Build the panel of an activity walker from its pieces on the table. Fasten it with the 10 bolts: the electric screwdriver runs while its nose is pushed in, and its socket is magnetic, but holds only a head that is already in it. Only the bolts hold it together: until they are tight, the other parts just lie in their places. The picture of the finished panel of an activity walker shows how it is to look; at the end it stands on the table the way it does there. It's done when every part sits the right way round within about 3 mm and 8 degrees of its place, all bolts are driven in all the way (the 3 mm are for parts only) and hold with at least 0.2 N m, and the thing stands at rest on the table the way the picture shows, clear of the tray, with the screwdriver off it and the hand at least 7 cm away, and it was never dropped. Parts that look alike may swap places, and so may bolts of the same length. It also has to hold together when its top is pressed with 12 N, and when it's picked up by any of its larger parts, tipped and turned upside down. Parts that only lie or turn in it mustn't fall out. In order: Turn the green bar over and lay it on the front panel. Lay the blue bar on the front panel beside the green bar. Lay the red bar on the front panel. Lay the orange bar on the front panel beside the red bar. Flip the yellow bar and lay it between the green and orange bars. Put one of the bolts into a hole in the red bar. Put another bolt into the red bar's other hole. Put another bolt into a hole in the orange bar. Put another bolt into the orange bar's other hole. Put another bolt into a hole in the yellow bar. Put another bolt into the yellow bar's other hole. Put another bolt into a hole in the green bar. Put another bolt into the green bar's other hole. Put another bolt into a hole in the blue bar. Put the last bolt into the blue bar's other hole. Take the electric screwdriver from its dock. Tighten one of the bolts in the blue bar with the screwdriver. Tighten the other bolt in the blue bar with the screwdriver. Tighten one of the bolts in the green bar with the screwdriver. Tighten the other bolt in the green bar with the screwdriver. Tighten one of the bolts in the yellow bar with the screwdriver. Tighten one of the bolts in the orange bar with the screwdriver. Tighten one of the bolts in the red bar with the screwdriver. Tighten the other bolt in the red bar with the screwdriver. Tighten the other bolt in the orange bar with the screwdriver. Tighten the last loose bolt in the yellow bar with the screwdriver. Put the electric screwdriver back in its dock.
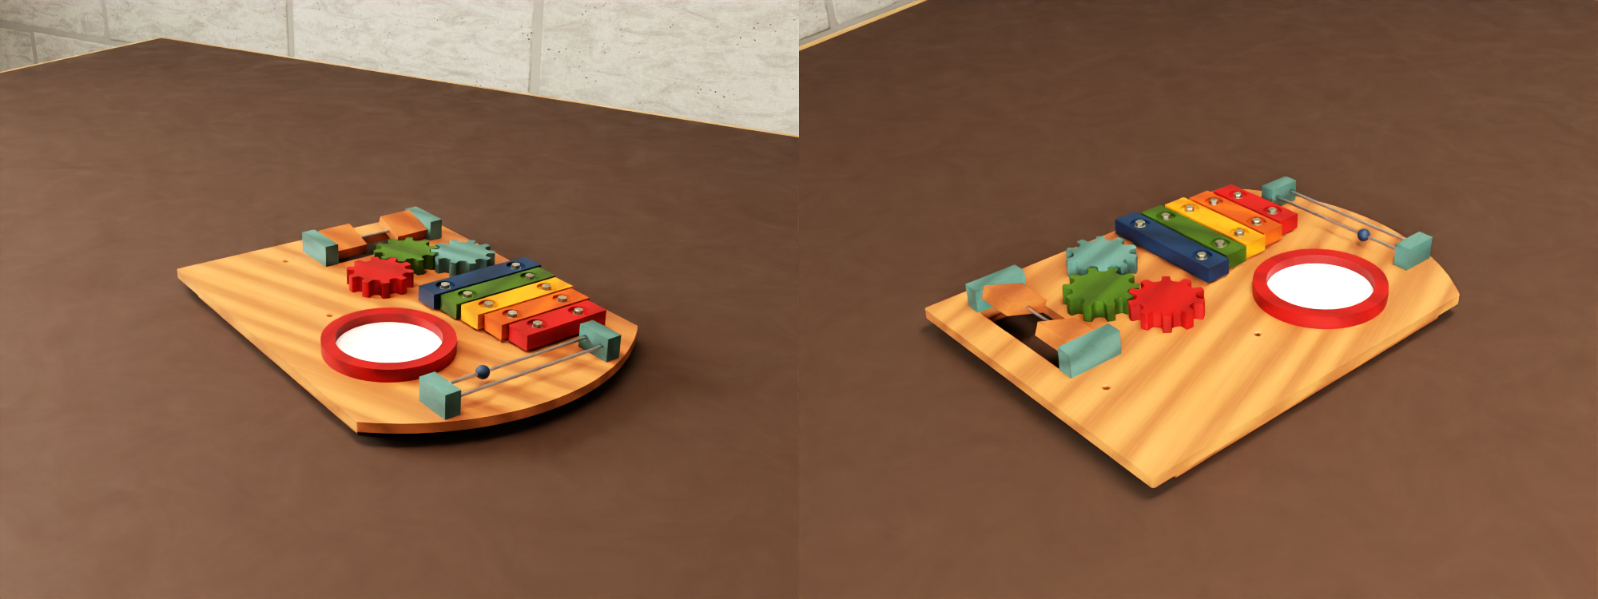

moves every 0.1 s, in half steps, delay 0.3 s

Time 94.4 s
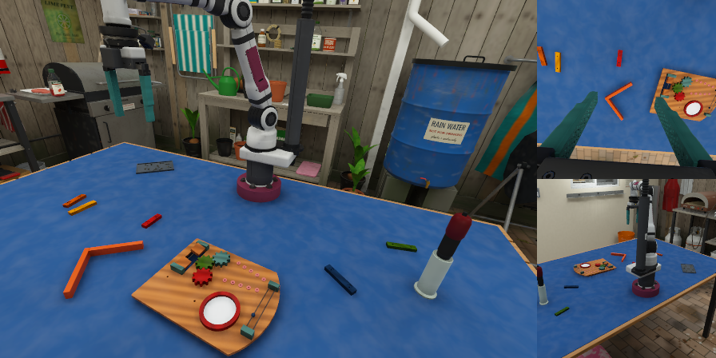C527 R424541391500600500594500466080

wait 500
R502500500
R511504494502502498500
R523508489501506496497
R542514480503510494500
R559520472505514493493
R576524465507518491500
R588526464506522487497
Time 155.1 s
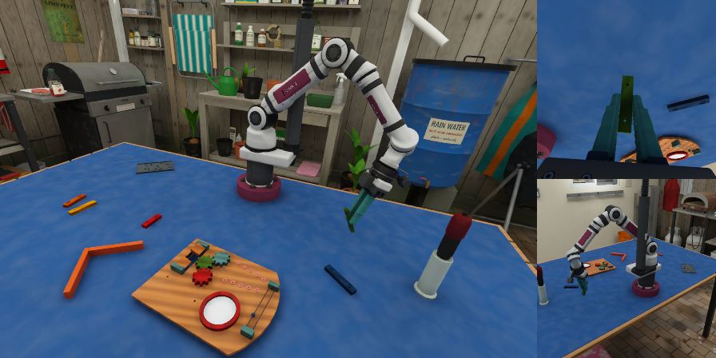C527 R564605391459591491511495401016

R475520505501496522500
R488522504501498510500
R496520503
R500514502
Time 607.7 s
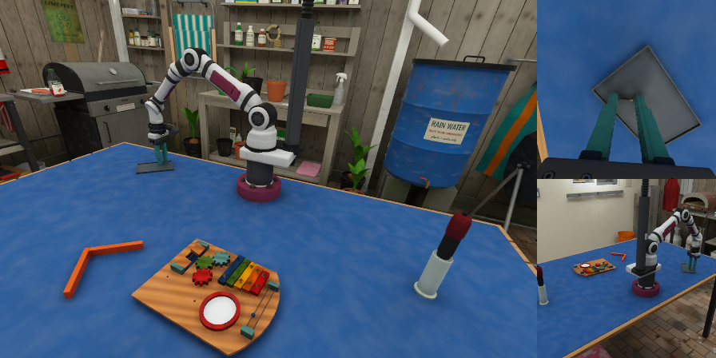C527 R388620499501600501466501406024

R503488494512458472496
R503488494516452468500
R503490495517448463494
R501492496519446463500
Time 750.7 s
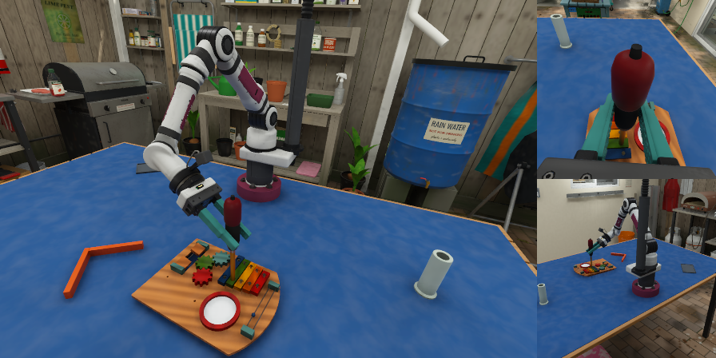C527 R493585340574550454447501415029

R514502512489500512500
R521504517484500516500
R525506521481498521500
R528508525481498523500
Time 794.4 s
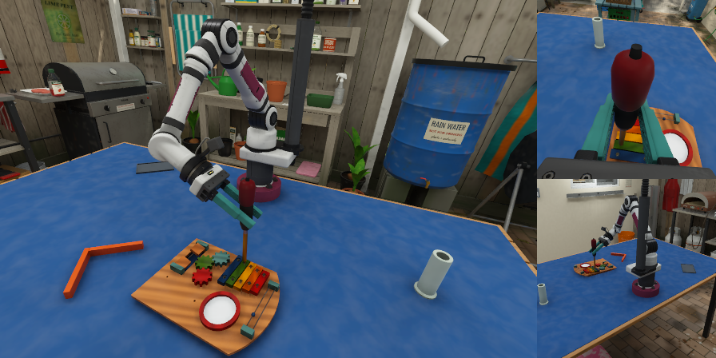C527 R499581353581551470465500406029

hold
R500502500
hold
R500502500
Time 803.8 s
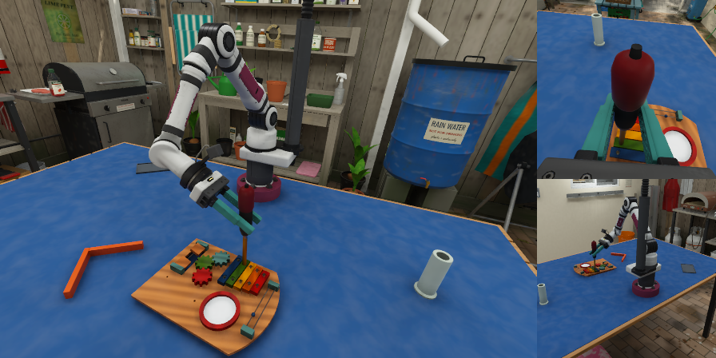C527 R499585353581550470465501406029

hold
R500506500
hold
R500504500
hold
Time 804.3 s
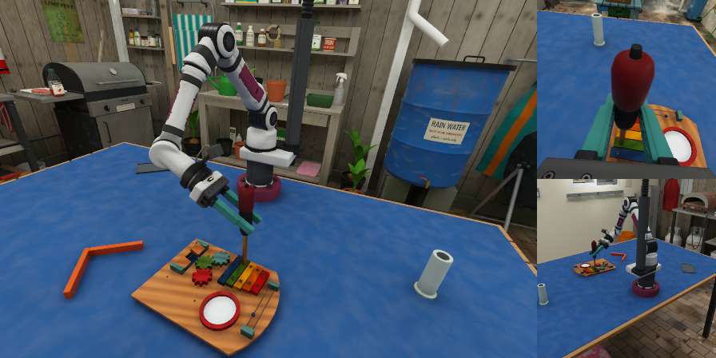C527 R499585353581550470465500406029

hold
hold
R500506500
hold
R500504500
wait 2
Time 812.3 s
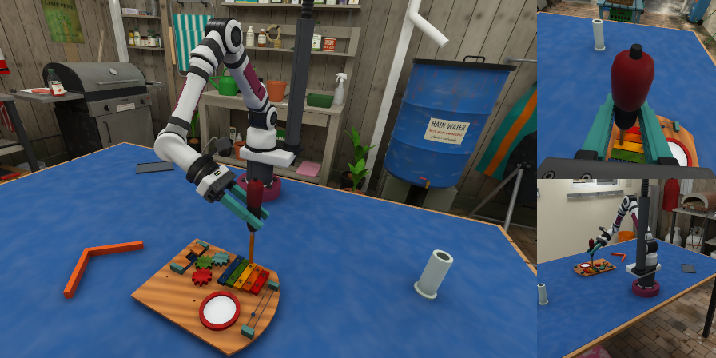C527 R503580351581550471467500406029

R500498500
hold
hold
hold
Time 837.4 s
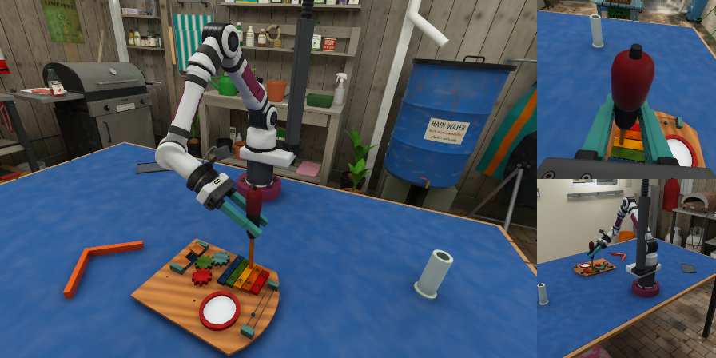C527 R503584351581550469465499406029

R518506528478498517500
R520508530478498517500
R520510528480498517500
R518510526484498514500
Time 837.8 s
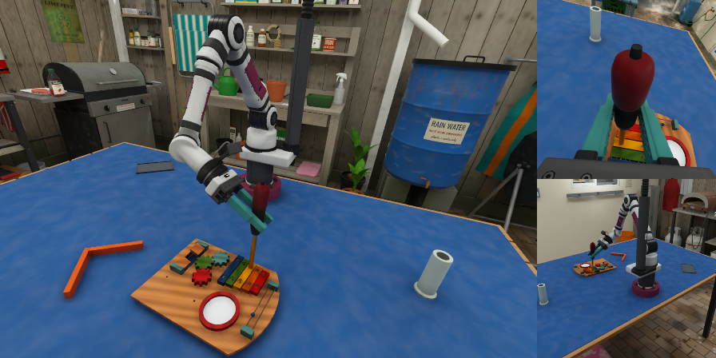C527 R505585354576553461464484408029

R513508522489498510500
R508504515497498506500
R505500509500498502500
R503492504
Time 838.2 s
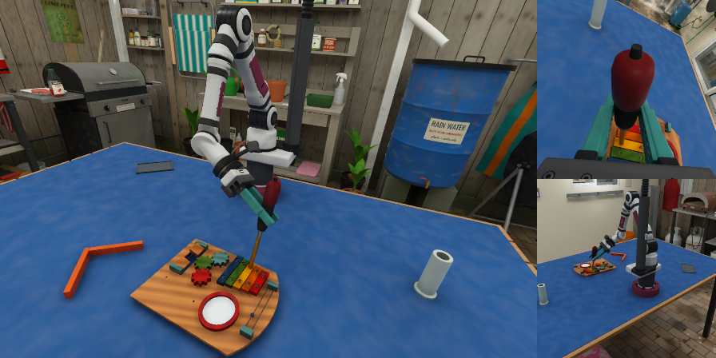C527 R509587360568554451468463413029

R500484498509500495500
R494476483517500490500
R487470465524498481500
R486472454533498475500
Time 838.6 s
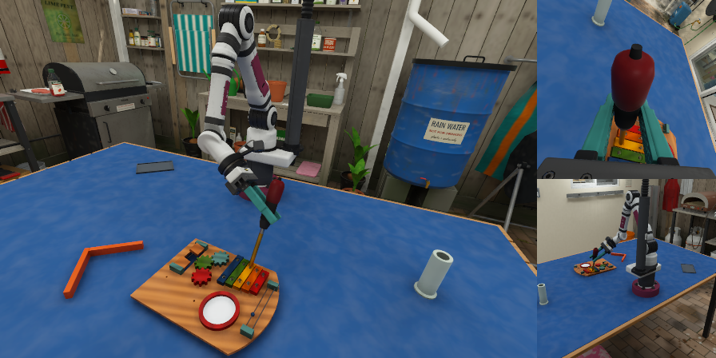C527 R510586362567555451470459414029

R485480448537500475500
R487490451532502480500
R491498467520502485500
R496502484509502493500
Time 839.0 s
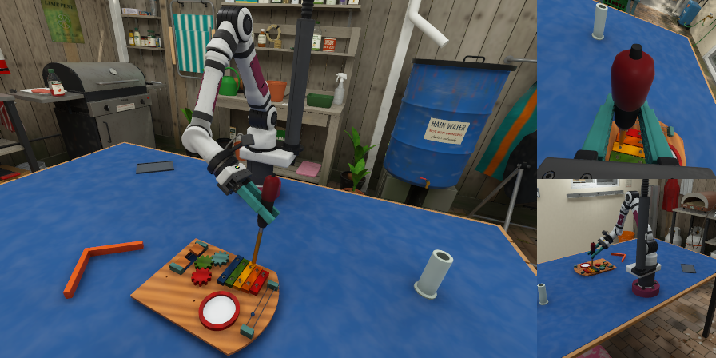C527 R508581356575554462468480407029

R499500494
hold
hold
hold
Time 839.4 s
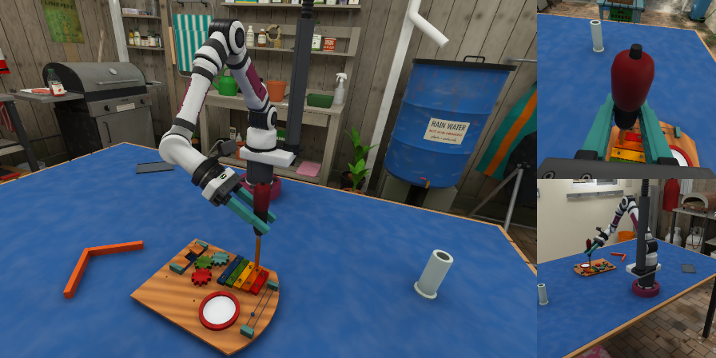C527 R506580348581551472467501406029

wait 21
R500502498
hold
R500502498
hold
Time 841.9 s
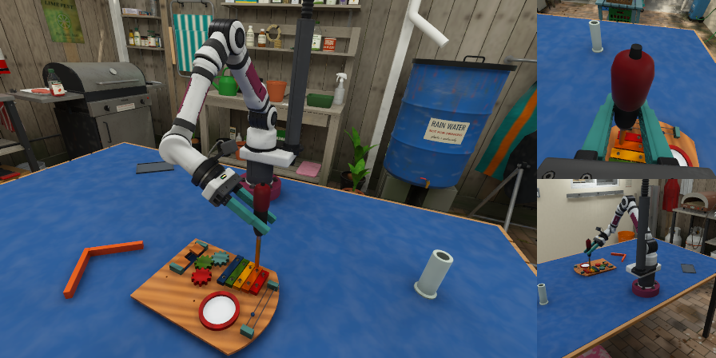C527 R507580348581551471466500406029

R500502500
R500502500
R498502500
R498502500
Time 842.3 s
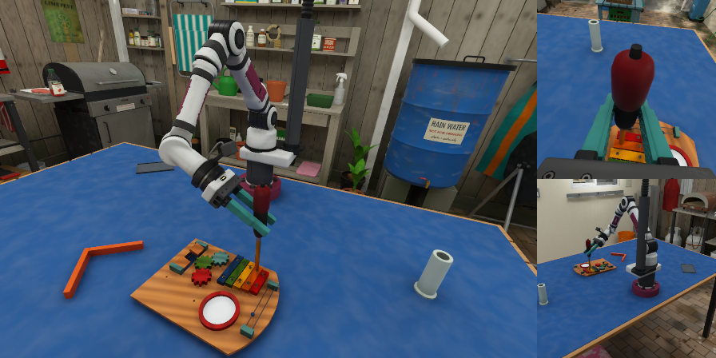C527 R507581348581551471466500406029

R500502500
hold
R500502500
hold
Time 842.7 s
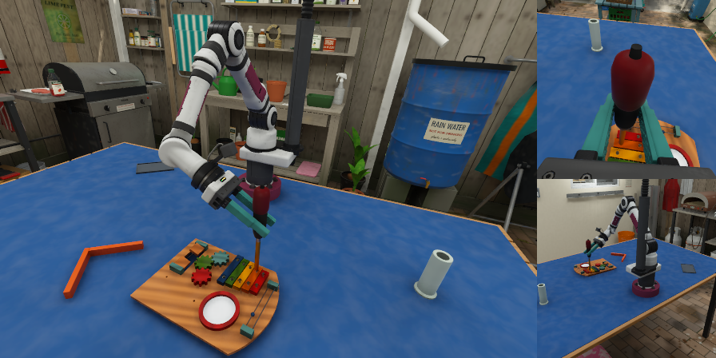C527 R506582348581551471466500406029

R500502500
hold
hold
R500504500
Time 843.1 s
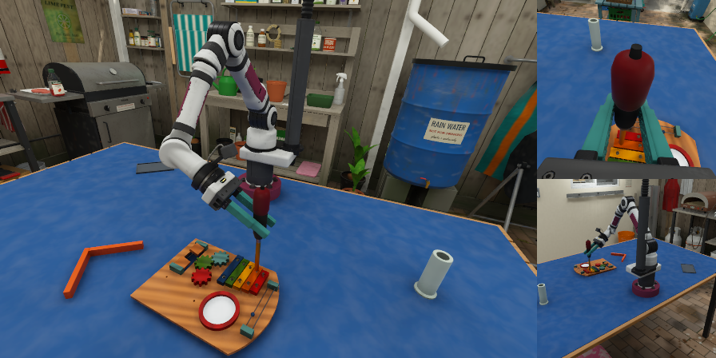C527 R507582347581551471466500406029

hold
hold
hold
hold
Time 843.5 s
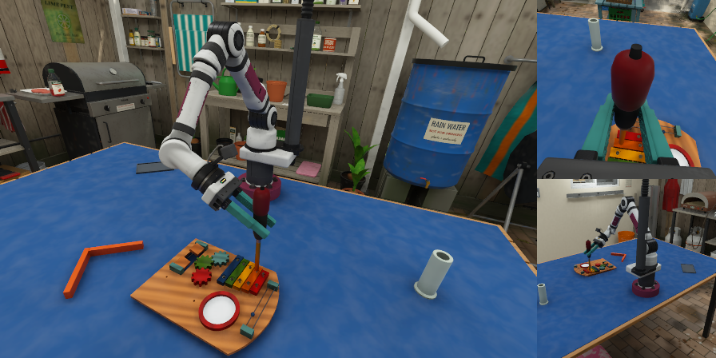C527 R507582348581551471466501406029

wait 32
R498502502498498500500
R498504502
hold
hold
hold
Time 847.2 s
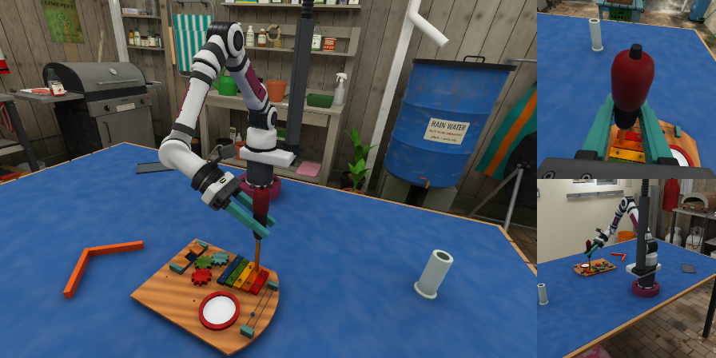C527 R506582348581550471467500406029

R500504500
hold
hold
R500504500
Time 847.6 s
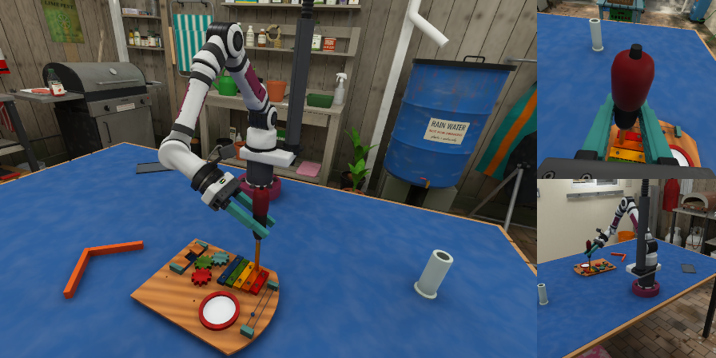C527 R506582348581550471467500406029

hold
hold
hold
R500506500
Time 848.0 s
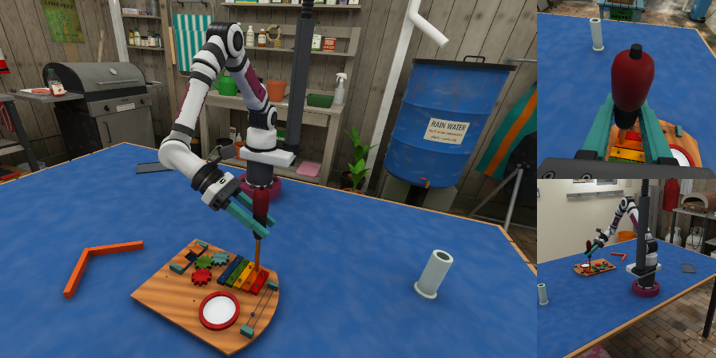C527 R506583348581551472467501406029

hold
hold
hold
R498504500
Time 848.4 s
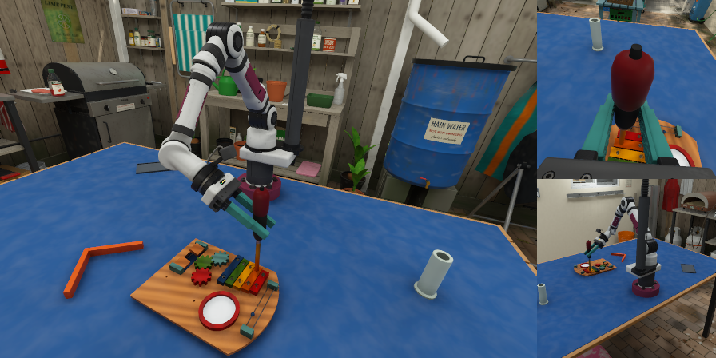C527 R506583348581551471467500406029

hold
hold
R500504500
R500506500
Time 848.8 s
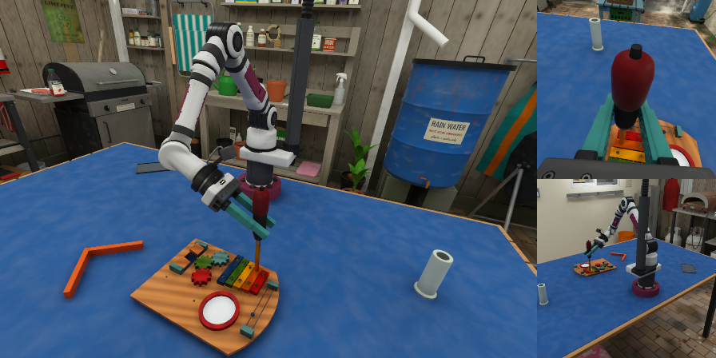C527 R506583348582550471467500406029

hold
hold
hold
hold
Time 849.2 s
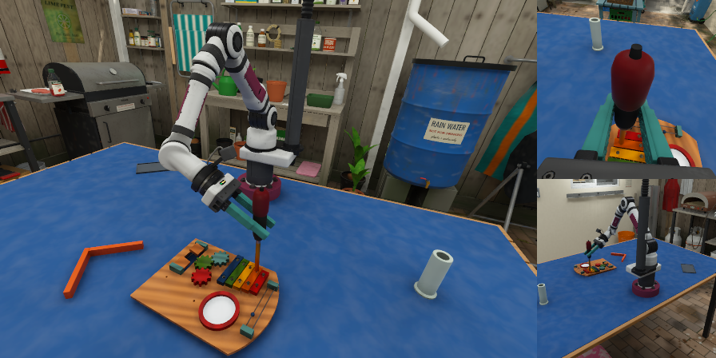C527 R506583348581550471467500406029

hold
hold
hold
hold
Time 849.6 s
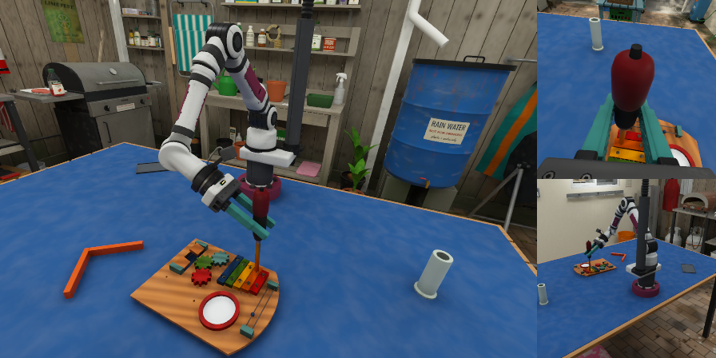C527 R506583348581550471467500406029

hold
hold
hold
R500506500500500502500
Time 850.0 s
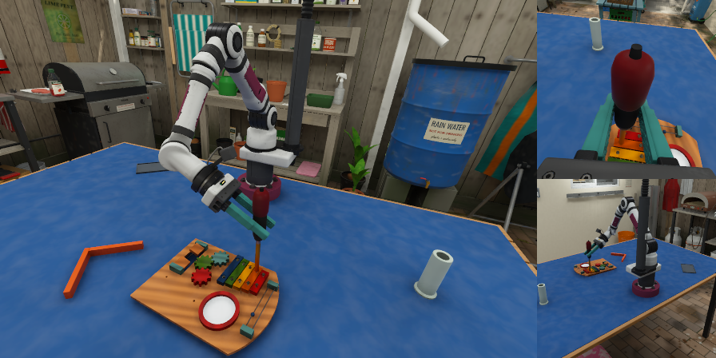C527 R506583348581550471467500406029

hold
hold
hold
R500506500
hold
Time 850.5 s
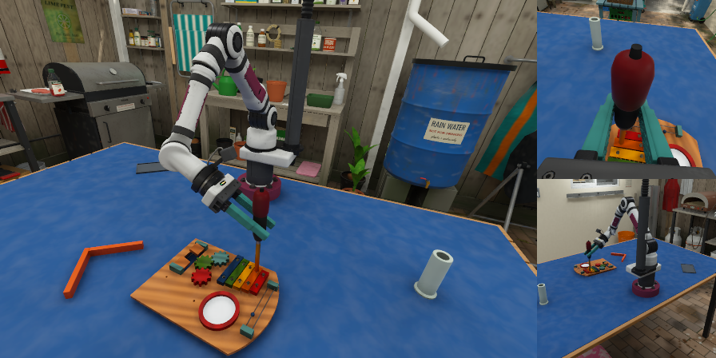C527 R506584348581551471467500406029

hold
hold
R500506500
hold
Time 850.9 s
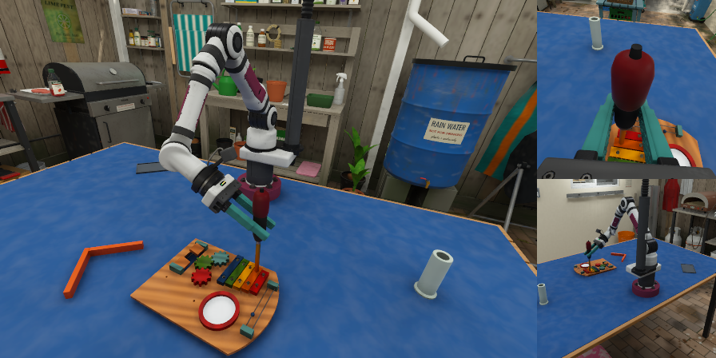C527 R506584348581551471467500406029

hold
hold
R498506500
hold
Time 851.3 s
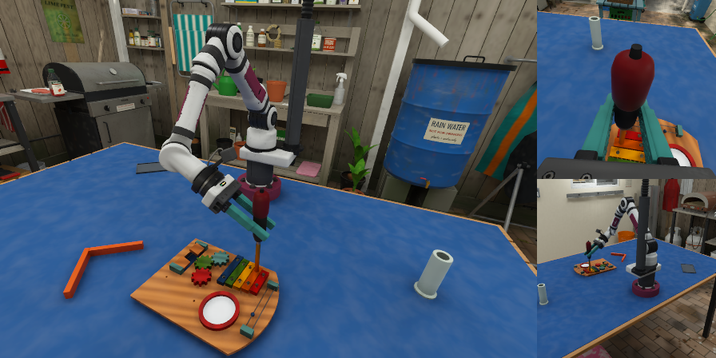C527 R506584348581551471467500406029

hold
hold
R500506500
hold
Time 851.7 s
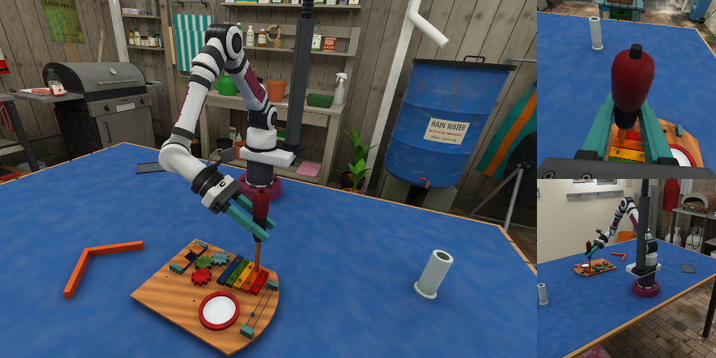C527 R506584348582550471467500406029

hold
hold
hold
hold
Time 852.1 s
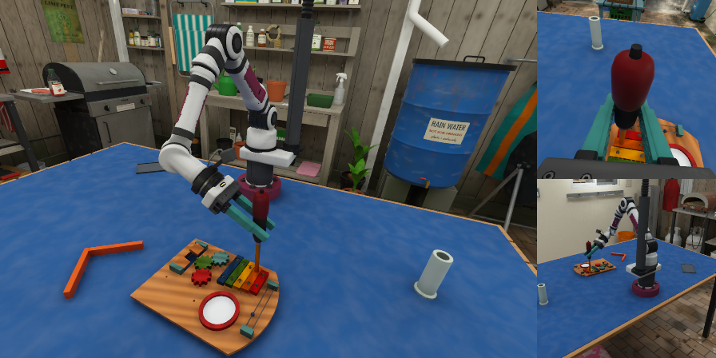C527 R506584348581551471467500406029

hold
hold
R500506500
hold
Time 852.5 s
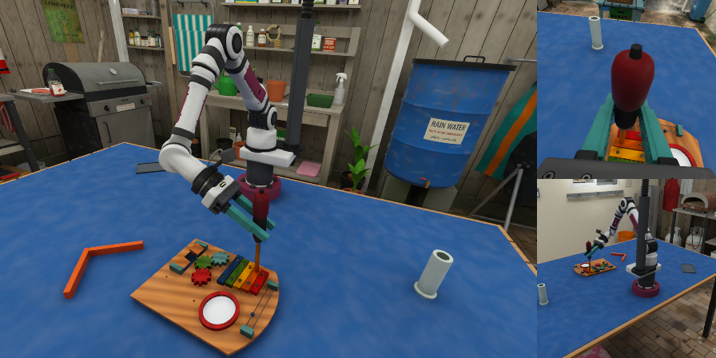C527 R506584348581551471467500406029

hold
hold
hold
hold
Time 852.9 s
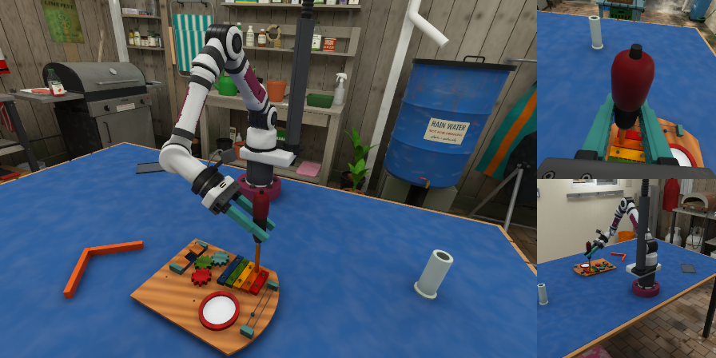C527 R506585348581551471467500406029

hold
R498506500
hold
R500504500
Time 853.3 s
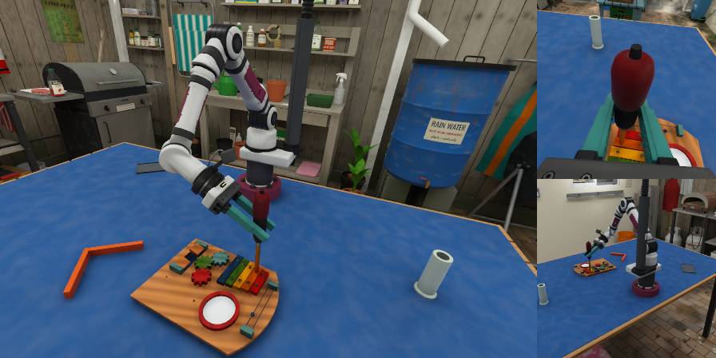C527 R507585348581551472468500405029

hold
hold
R500506500
hold
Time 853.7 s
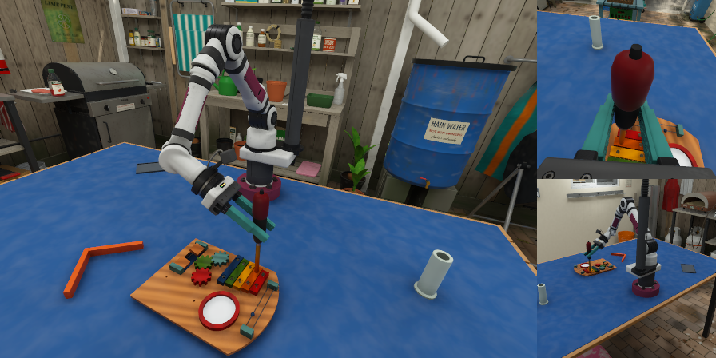C527 R506585348581551472467500406029

R500504500
hold
hold
R500506500
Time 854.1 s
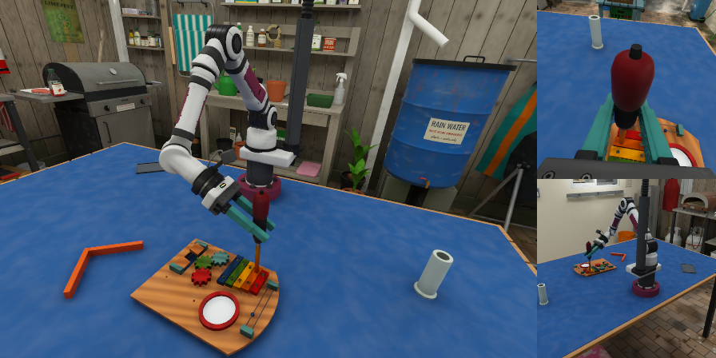C527 R506585348581551471467500406029

hold
hold
hold
hold
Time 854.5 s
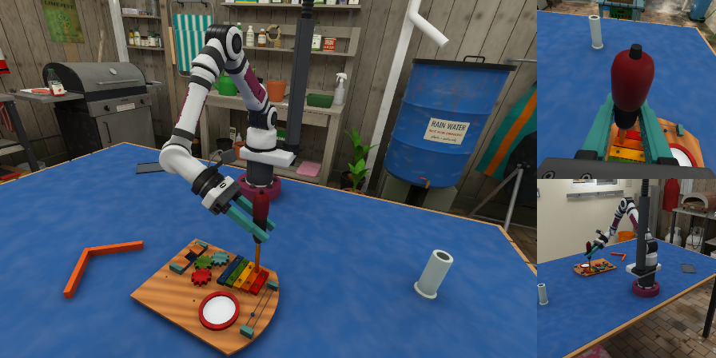C527 R506585348581551471467500406029

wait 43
R500502500
hold
R501500504496500503500
R503498508493500505500
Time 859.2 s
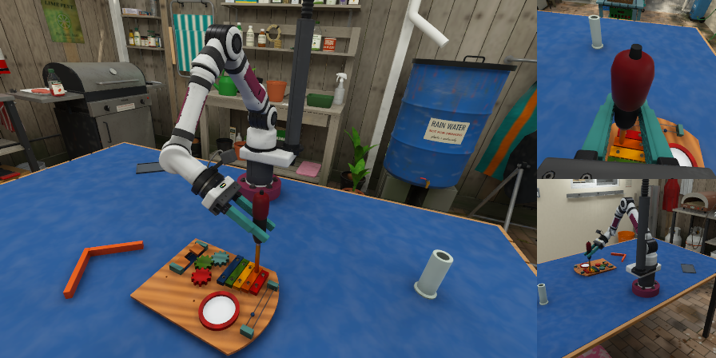C527 R506585348581551471467500406029

R508500515487500510500
R515504520482498515500
R518506526478498517500
R518508528478498517500
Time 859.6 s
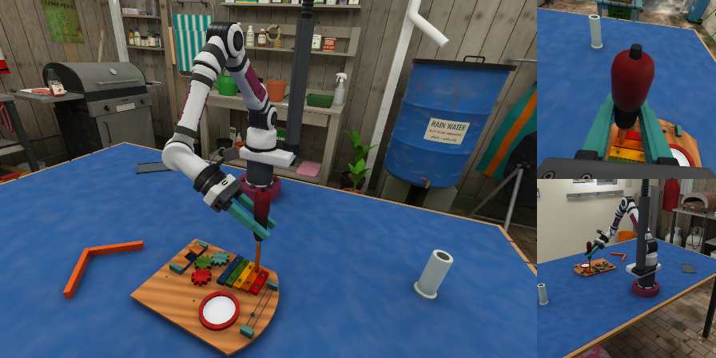C527 R507584349580551469466496406029

R518510528478498517500
R518510528480498517500
R515510524486498514500
R513508520491498509500
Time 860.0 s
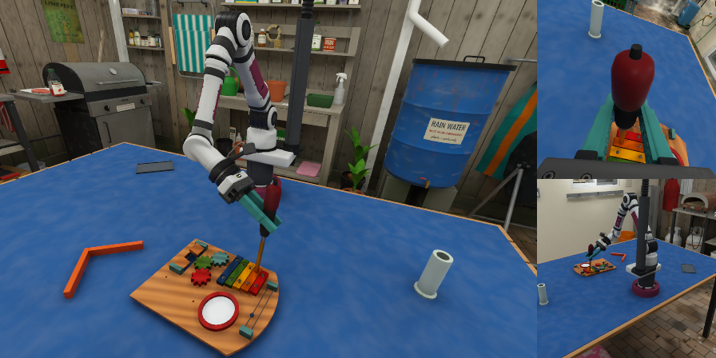C527 R511585354573554458468474409029

R508502513495498505500
R503498510
R500490502506500497500
R497480494509502495500
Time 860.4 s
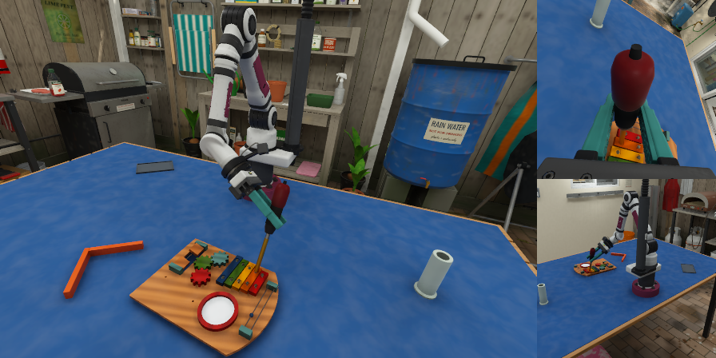C527 R514587359568555451472459413029

R493474477518500487500
R488470459530500480500
R487476449535500475500
R486484445535500475500
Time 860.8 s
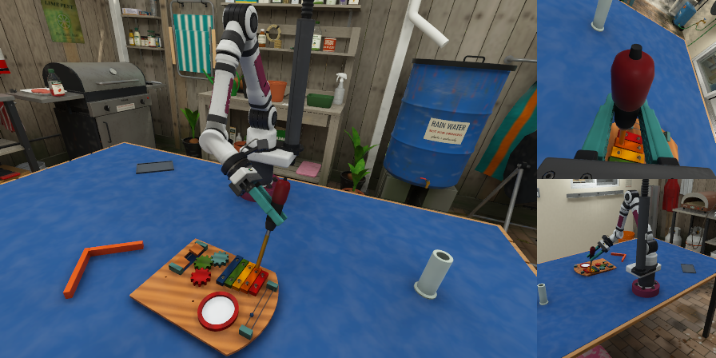C527 R514584358569556454471464411029

R490492455528502480500
R494500473516502488500
R498502486507502495500
hold
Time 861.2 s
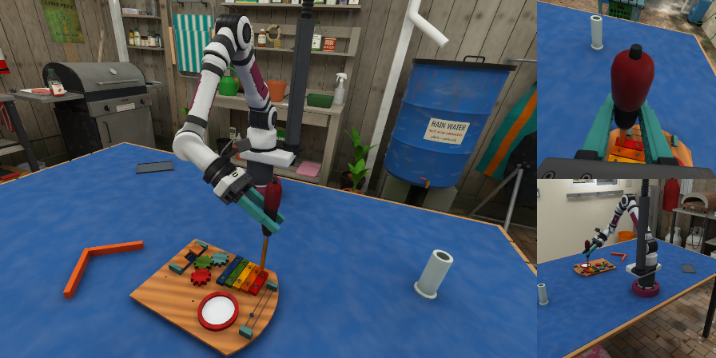C527 R511580347580553470468494405029

hold
hold
hold
hold
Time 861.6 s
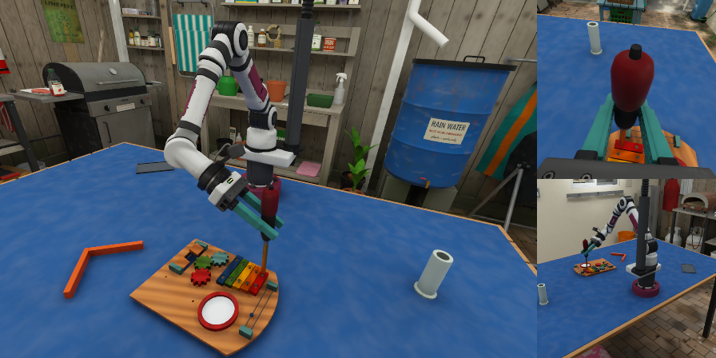C527 R511580345581551472467500406029

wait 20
R498500500
R496504501
R496506501500498500500
R498504500
R498504500
hold
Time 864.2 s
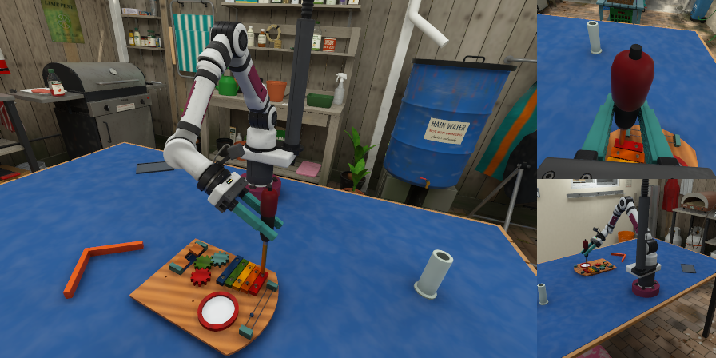C527 R510581345581551472467500405029

R500500500
R500502500
hold
R500502500
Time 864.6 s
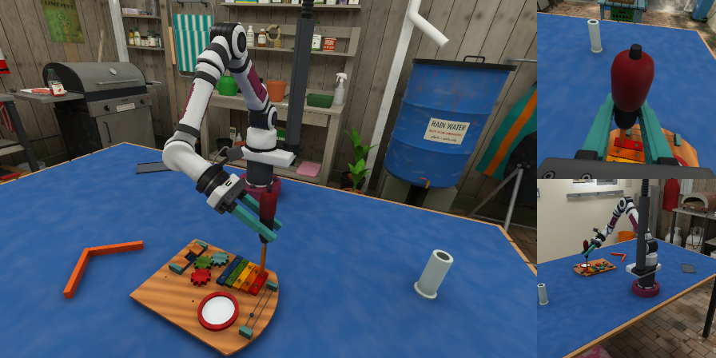C527 R510582345581551473468500405029

hold
R500504500
hold
hold
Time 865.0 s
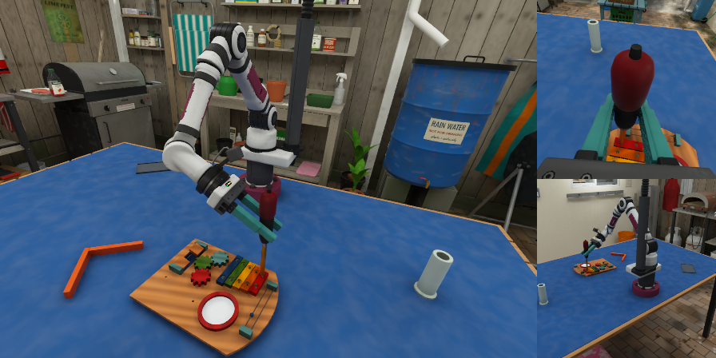C527 R510582345581551473468500405029

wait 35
R500502500
R500500500
R500498500
R500496500
hold
R502496500
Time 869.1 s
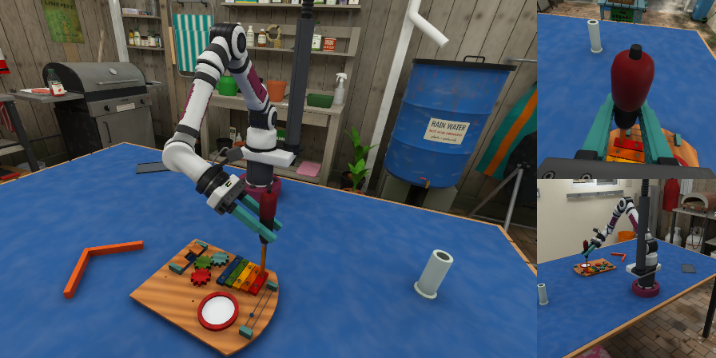C527 R510582345581551473468501405029

R502496500
hold
hold
hold
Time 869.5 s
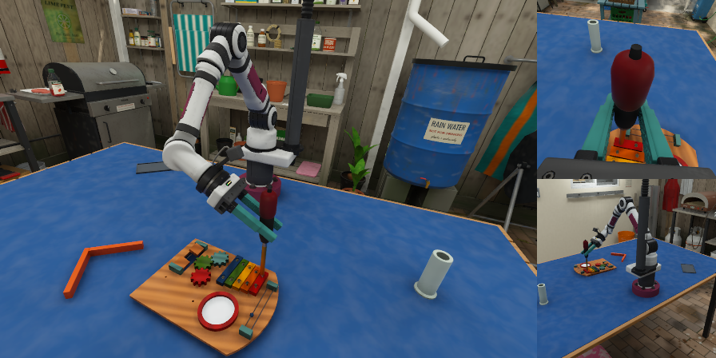C527 R510582345581551473468500405029

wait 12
R500500500
R500502498
hold
hold
R498500502
R498502500
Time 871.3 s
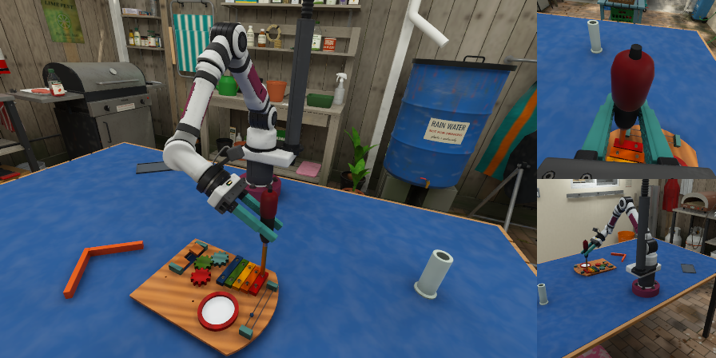C527 R510582344581551473468500405029

R500502500
hold
hold
hold
